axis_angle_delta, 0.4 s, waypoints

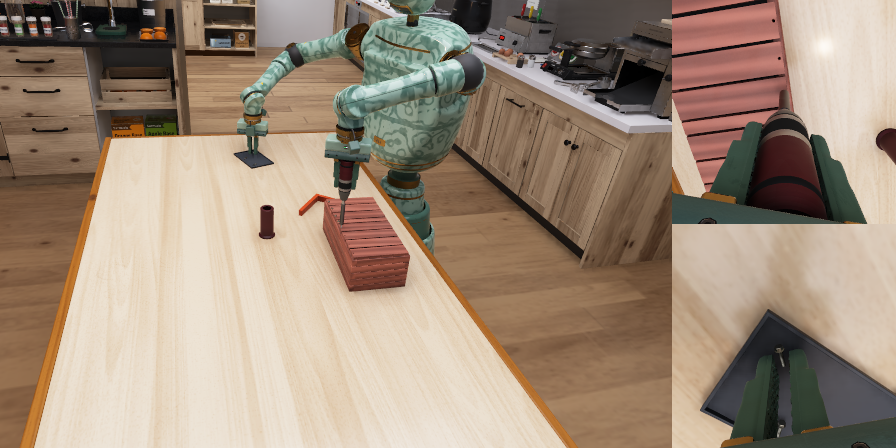R 416 -426 776, 0 0 -100, -73 68 0, 10. L 569 325 998, 0 0 -100, 71 -71 0, 33. Base. Camera 1341 1231 1575, -55 -66 -51, -79 60 7

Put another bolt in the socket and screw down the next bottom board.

right position: 0.0 0.0 0.0; gripper: 0.7
left position: 0.0 -0.1 0.1; gripper: 0.0
base: 0.0 0.0 0.0
